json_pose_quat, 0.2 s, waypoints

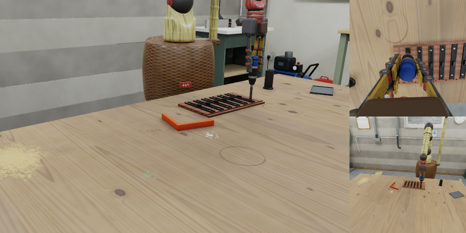R 520 198 153, 5 3 -100, 44 -90 -1, 31. Base. Camera 1772 -334 389, -93 17 -32, 17 98 2
{"arm": {"position": [0.520, 0.198, 0.153], "rotation": [0.011, -0.973, -0.227, -0.026], "gripper": 0.031}, "base": [0.000, 0.000, 0.000]}

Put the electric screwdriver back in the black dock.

{"arm": {"position": [0.519, 0.198, 0.149], "rotation": [0.012, -0.973, -0.227, -0.027], "gripper": 0.000}}
